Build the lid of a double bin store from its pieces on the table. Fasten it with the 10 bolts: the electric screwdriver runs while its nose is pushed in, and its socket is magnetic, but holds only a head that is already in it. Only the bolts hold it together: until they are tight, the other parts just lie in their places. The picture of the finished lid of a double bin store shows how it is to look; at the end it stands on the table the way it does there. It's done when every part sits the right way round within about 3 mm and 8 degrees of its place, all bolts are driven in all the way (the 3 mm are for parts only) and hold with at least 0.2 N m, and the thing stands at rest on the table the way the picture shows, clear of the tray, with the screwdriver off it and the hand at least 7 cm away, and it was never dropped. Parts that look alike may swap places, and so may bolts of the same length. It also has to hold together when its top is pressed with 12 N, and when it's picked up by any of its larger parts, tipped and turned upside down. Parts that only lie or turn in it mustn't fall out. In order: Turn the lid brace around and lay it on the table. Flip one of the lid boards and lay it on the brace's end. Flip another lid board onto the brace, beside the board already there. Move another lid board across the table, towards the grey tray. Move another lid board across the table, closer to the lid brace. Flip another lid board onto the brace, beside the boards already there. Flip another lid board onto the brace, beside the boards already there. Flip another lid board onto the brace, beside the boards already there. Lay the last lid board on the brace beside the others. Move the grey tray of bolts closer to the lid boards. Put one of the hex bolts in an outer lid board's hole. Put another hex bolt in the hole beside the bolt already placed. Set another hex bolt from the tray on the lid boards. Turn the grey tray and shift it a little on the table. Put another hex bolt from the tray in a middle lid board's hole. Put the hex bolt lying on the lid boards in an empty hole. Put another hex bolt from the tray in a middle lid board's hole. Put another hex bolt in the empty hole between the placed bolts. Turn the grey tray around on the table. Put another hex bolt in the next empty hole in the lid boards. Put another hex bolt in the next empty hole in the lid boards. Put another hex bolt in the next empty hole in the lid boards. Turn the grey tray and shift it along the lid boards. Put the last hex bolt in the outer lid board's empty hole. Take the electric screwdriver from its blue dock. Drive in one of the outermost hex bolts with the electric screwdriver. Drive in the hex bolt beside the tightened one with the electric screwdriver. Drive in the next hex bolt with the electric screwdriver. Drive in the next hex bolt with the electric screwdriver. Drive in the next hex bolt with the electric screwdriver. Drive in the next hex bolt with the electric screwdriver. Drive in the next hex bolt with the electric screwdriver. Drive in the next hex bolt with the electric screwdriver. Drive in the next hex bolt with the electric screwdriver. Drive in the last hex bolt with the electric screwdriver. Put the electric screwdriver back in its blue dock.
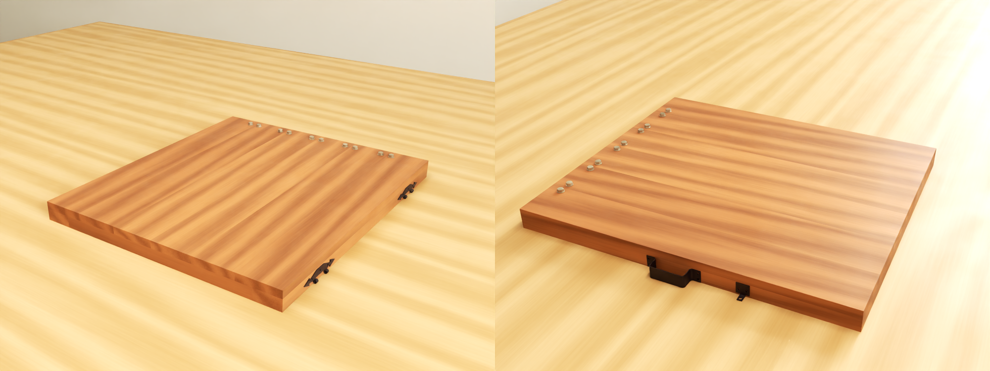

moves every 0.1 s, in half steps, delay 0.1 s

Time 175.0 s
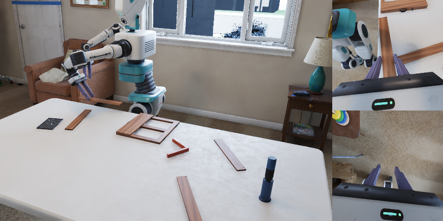C522 R342676852501600500535500594053e400577887 L384674724558578476462500407044e378595677

L567530484500540500500
L551536489500530500500e487510509
L531544493502518499500
L512542496
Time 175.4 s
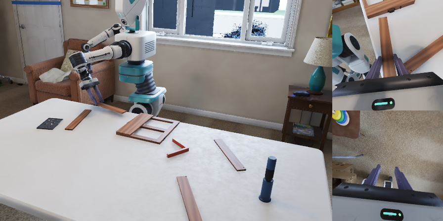C522 R342676852500600500535500594053e401578888 L395681722550579464442500419044e377597679

L503536498499502498500
L499528498
L500516500500500500518
L498506501
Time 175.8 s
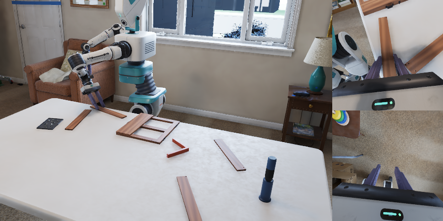C522 R342676852500600500535500594053e401578888 L396688721550578463440500420044e374600681

hold
hold
L499502498
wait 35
L499496498
L500484500
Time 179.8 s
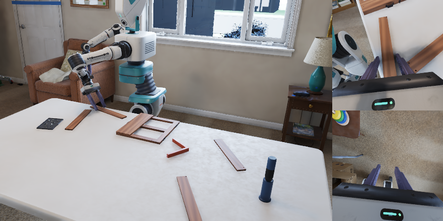C522 R342676852500600500535500594053e401578888 L396688721550578463440500420062e374600681

L501468502
L501454502
L502456499
L499468498
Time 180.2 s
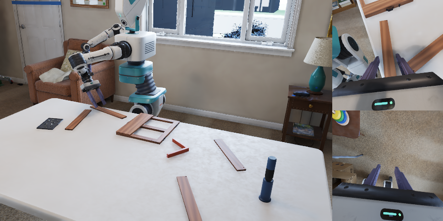C522 R342676852501600500535500594053e401578888 L396680722550578463440500420062e377597679

L499482498
hold
hold
hold
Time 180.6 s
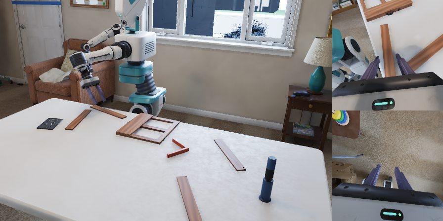C522 R342676852500600500535500594053e401578888 L396677721550578463440500420062e377597678

hold
B499500500
B494500499
R501500502 B484500498
R504498502 L501500502500502500500 B471500497
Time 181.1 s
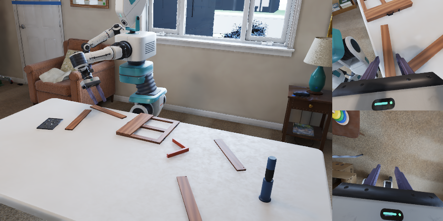C522 R344676852501600500535500594053e402578887 L397677721550578463440500420062e378597678

R505498504 L500500503 B460500495
R503498505500502500500 B452500494
R504498505 L498500501 B445501493
R504500505 L497500502501502502500 B440501492
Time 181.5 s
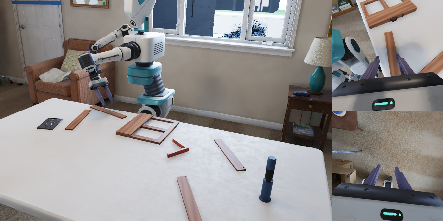C522 R366676848501600500538500593053e425578881 L416677715549578461438500422062e396597672

R504498502 B437500492
B436500492
R500500503 B437500492
R500500500 L500500500 B442501493
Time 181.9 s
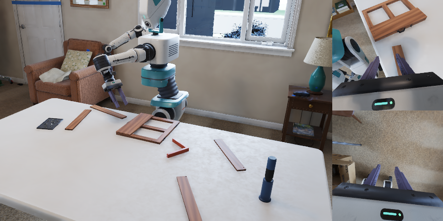C522 R391676841501600500540500592053e447578875 L438677707548578460436500424062e414597666

R499500498 L500500500 B448501494
R496502498 B456500494
R496502498 L502500499 B465500495
R498502497500500500500 L502500499499498498500 B476500497
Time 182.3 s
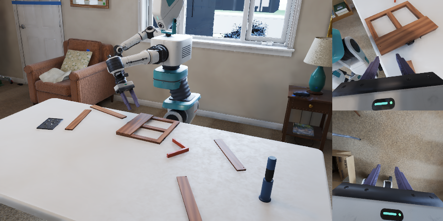C522 R414676834501600500542500591053e475578865 L459677699547579459434500425062e436597657

R496502495 L500500497 B488500499
R495502494500498500500 L500500497
R495502497 L502500499500498500500
hold
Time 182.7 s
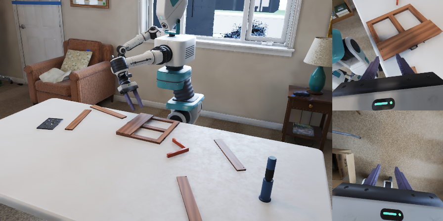C522 R416676832500600500541500591053e477578863 L462677697547578459435500424062e439597656

L502500499
hold
hold
hold
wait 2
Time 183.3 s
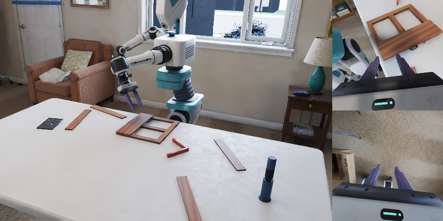C522 R416676832500600500541500591053e477578863 L462677697548578460435500424062e440597655

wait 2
R499500498 L502500499 B500500505
R494500489500498500500 L506500495500498500500 B500500514
R487500477500494500500 L513500487500494500500 B500500524
R483500468500492500500 L517500482500492500500 B500500534
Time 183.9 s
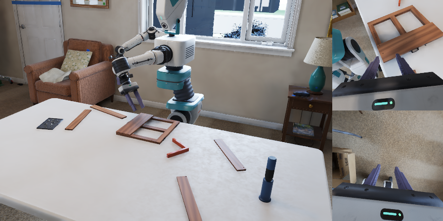C522 R412676825500600500536500593053e472579859 L466677693550578463440500420062e446597650

R484500465500492500500 L520500480500492500500 B500500543
R485500464500492500500 L522500482500492500500 B500500552
R485500467500492500500 L522500486500492500500 B500500560
R490500467501492502500 L521502488500492500500 B500500566
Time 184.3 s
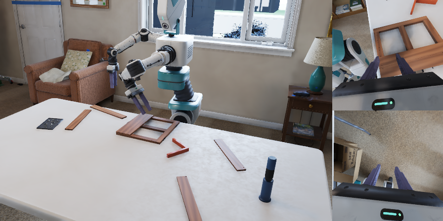C522 R401676798501600500514500599053e455581842 L482677681557578474459500409062e472596635

R494500471501494502500 L518500491500494500500 B500500570
R496500477500494500500 L515500493500496500500 B500500574
R497500482 L513500495500496500500 B500500577
R499500485500498500500 L510500497500496500500 B500500578
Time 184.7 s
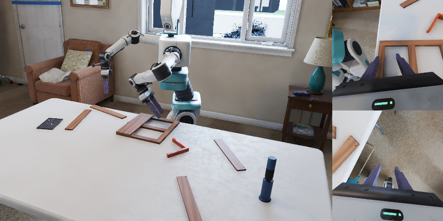C522 R397676767501600500491500600053e442582825 L503677673561578488481500402062e499596626

R500498492 L506500498 B500500577
B500500575
R498500502 L498500500 B500500572
R499500508 L494500500500502500500 B500500568
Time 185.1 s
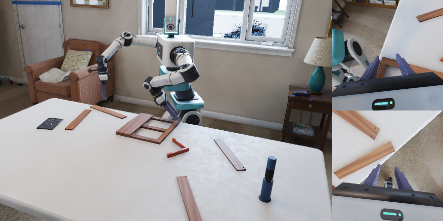C522 R399676734501600501467499594053e430583801 L526677669562578504506500400062e535596623

R496500514498502502500 L488500500500504500500 B500500562
R493500520498506502500 L484498499500504500500 B500500554
R490500527500506500500 L482498499500506498500 B500500546
R488500531500506500500 L478500497500506498500 B500500538
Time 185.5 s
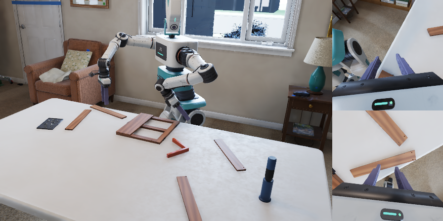C522 R406676714500600500451500587053e422581782 L541677670561578514522501403062e561596627

R487500532500508500500 L476500498500508500500 B500500528
R486500534500508500500 L474500497500508500500 B500500517
R484500538500508500500 L472500496498508500500 B500500507
R486500538500508498500 L472500496500508500500
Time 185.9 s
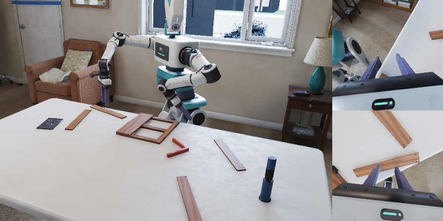C522 R406676713500600500451499587053e419580780 L541677670561578515523500403062e563597627

R490500528500508498500 L478500497500508500500
R494500517 L488500497
R498500508 L494500499
hold
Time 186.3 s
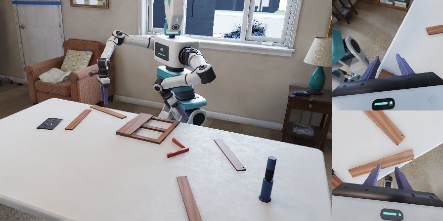C522 R404676718500600500455500589053e418579786 L537677669562578512519500402062e556597626

hold
hold
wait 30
L500500498500498500508
L499500494500488502500
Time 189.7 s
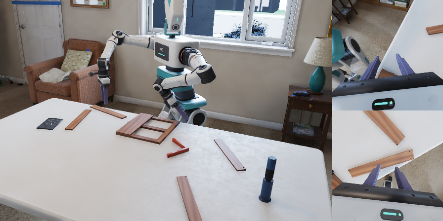C522 R404676718500600501455500589053e417579786 L537677669561578512519500402062e556597626

L497500487499476504500
L494500478497460505500
L491500474496446509500
L492502472496442509500
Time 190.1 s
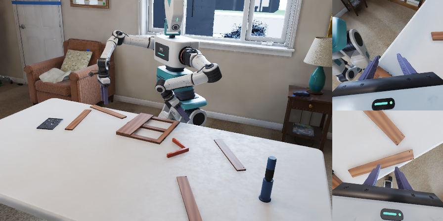C522 R404676718500600501455500589053e417579786 L536677665552581528547500412070e569596629

L492502470494444507500
L491502467492442507500
L489500465492438507500
L488500461490438506500
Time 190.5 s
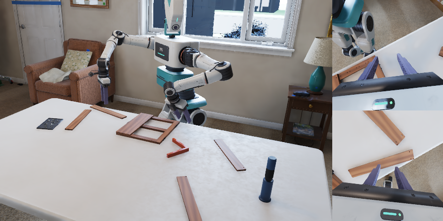C522 R404676718500600501455500589053e417579786 L534677658530585543581500442070e584594636

L488500461489440506500e552502534
L488498463489440504500
L488498463489438502500
L488500463489438502500e540502533
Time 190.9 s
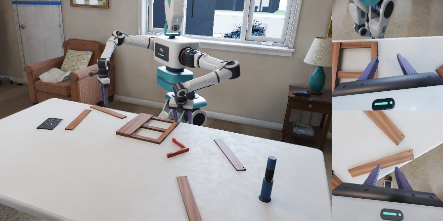C522 R404676718500600501455500589053e418579786 L532677650509589545598500480070e592594641

L490502461490440500500
L492500459490442500500
L492500459490442498500
L490502459490442498500e522504523
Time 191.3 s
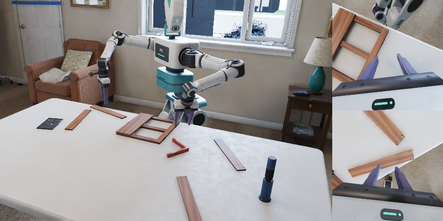C522 R404676718500600501455500589053e418579786 L530677641490592538596500526070e600594648

Re498494498 L489502457491440496500
L491500455491438494500e517502518
L496500454491438494500
L494498454491438492500
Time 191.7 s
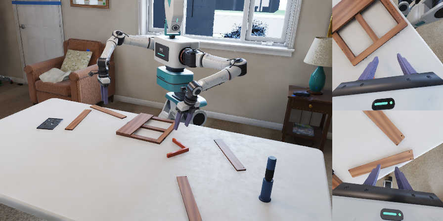C522 R404676718500600501455500589053e418580786 L528677630478595522570500571070e605594653

L496498454493438492500
L497500456494438490500e500500500
Re498494498 L500500455496438491500
L499498457496442491500e492500490
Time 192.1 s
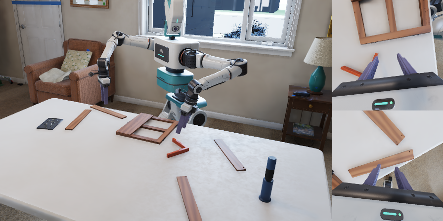C522 R404676718500600501455500589053e418579786 L527677620478597507529500596070e604592653

L501500459498442489500
L500502461500440490500
L501498459500440490500
L503500460500438490500
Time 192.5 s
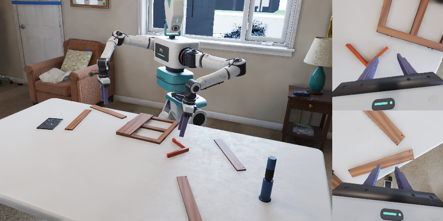C522 R404676718500600501455500589053e417579786 L527677611484599498484499599070e601593649

L501500459502438490500
L498498461504438491500
L500498461504438491500
L500500461504442491500
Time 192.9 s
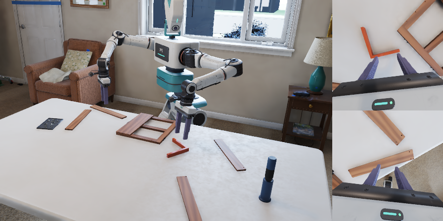C522 R404676718500600501455500589053e417579786 L527677603492600496445499584070e596592644

L500500461506444493500
L499500457503444497500
L498500444496446501500
L496498423482454508500
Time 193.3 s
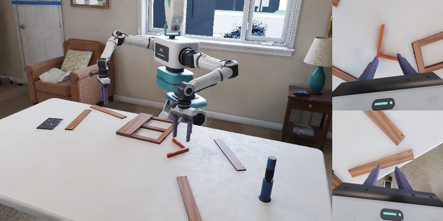C522 R404676718500600501455500589053e417579786 L527677592498600496412500548070e588593638

L494496405468462514500
L495496390460468514500
L497496381454470513500
L498496377451470510500
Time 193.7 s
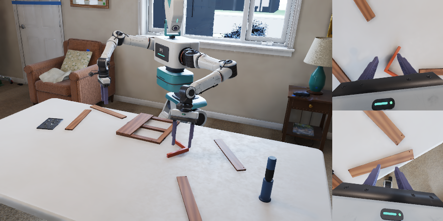C522 R404676718500600501455500589053e417579786 L526676569493594468402500522070e586593637

L499496381451472508500
L501498390452474504500
L503496398454474502500
L503492400455474500500e440510473
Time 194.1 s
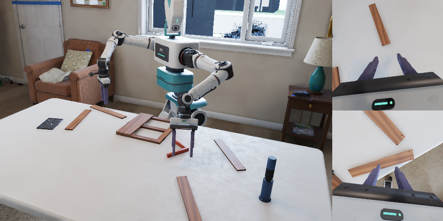C522 R404676718500600501455500589053e417579786 L526676547499580440400500503070e581594634

L504492407457474499500
L501494431466482497500e437512478
L499498457478490497500
L498496481488496499500
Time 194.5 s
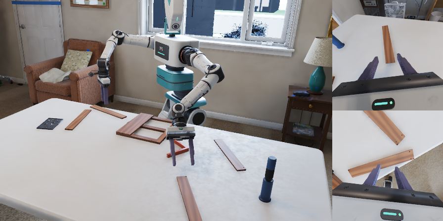C522 R404676718500600501455500589053e417578786 L527674529511561422401500486070e568597629

L501500496
hold
hold
hold
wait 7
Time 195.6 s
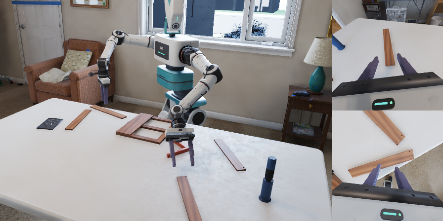C522 R404676718500600501455500589053e417578786 L527674528512559420401499485070e566598628

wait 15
L500502498
L500506490502500498500
L500516480506500499500
L504528464508500502500
L504538454510500502500
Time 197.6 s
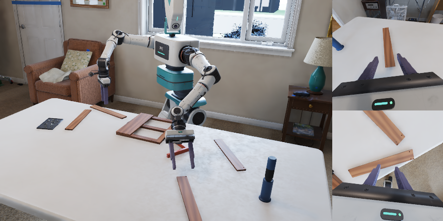C522 R404676718500600501455500589053e417578786 L527678523512562422401500485070e560600627

L504542454510500500500
L503538460508500500500
L500530471504500501500
L499524484502500500500
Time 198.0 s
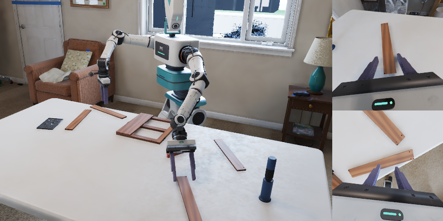C522 R404676718500600501455500589053e417578786 L528685515512566426401500485070e548607627

L500516492
L499508496
hold
hold
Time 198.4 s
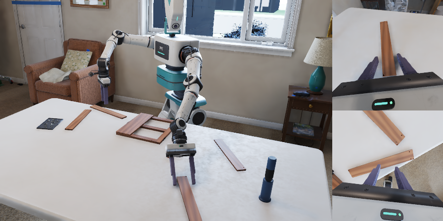C522 R404676718500600501455500589053e417578786 L528688513511567426401500485070e541613628

L500502500500500500461
hold
hold
hold
hold
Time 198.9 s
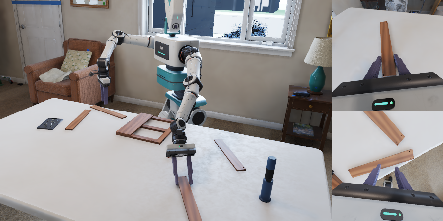C522 R404676718500600501455500589053e417578786 L528688513512566426401501485044e540613629

hold
hold
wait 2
L500496500
L500488500
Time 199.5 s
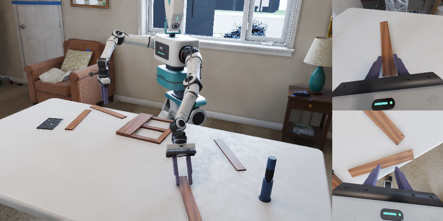C522 R404676718500600501455500589053e417578786 L528688513512567426401500485044e540613629

L500472498
L503454497
L500446498
L502446500
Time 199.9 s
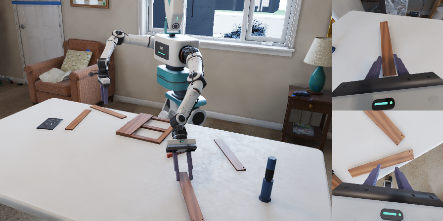C522 R404676718500600501455500589053e417578786 L528681513512567427401501485044e545608627

L500448502
L498450502
L498460502
L500474502
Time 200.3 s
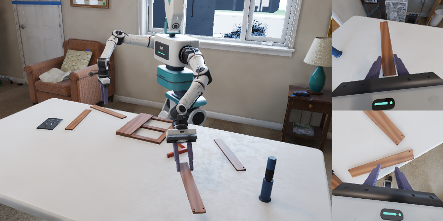C522 R404676718500600501455500589053e417578786 L527669513511567427401500485044e552601626

L500486500
hold
hold
hold
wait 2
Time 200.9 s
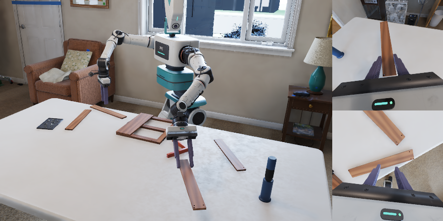C522 R404676718500600501455500589053e417578786 L527667513511567426401500485044e554599626

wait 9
L496496507
L491490521
L487482542
L479474569
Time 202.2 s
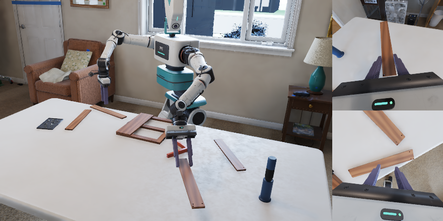C522 R404676718500600501455500589053e417578786 L526666517512567426401500485044e559597627

L472470584
L465474589
L463480588
L465482585
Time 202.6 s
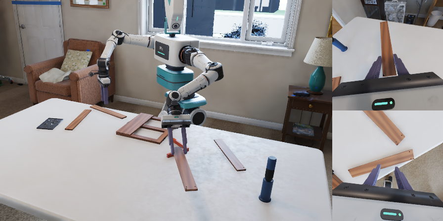C522 R404676718500600501455500589053e417578786 L520660533511566426401500485044e568594629

L466480583
L463480586
L461480588
L462480590
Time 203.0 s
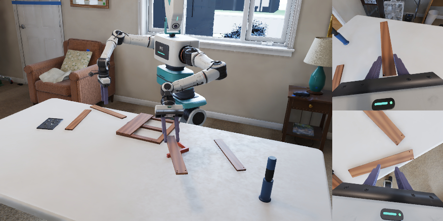C522 R404676718500600501455500589053e417578785 L512656552511567426401500485044e572593630

L471482578
L480488555
L489494532
L495498513
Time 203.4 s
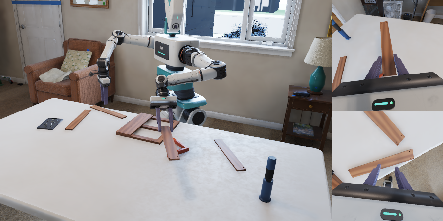C522 R404676718500600501455500589053e417578785 L506652569511567426401500485044e571593630

hold
L500500500
hold
hold
R500500498 L504500499 B500500506
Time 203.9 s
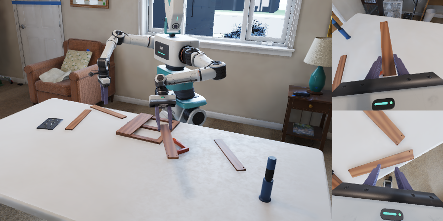C522 R404676718500600501455500589053e417578786 L505652570511567427401500485044e571593630

R505500487500498500500 L521500498500498500500 B500500516
R512500472500494500500 L544500495500494500500 B500500529
R518500461500490500500 L561500494500492502500 B500500540
R520500458500490500500 L567500497499490502500 B500500550
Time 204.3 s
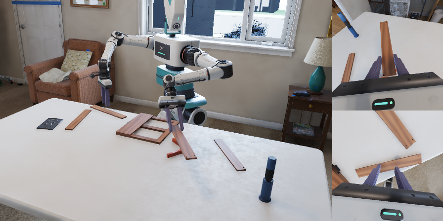C522 R409676706500600501447500584053e417579778 L524652569518567428403500476044e581593633

R522500463500490500500 L564500503500490500500 B500500559
R520498467499490502500 L557500505501490498500e531500521 B500500566
R520500471499492502500 L548500509499492497500 B500500571
R516500479500494500500 L536498508498494499500 B500500574
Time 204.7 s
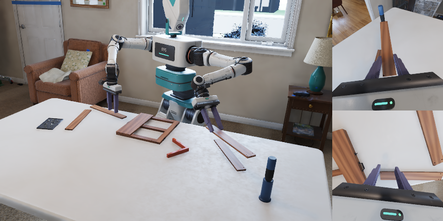C522 R430676674500600501424499565053e423582744 L580652576538567436414500449044e618591657

R511498488 L526498507 B500500575
R509500494 L515500507500498500500 B500500574
R501500498 L502500501 B500500571
R492500504 L489500494 B500500565
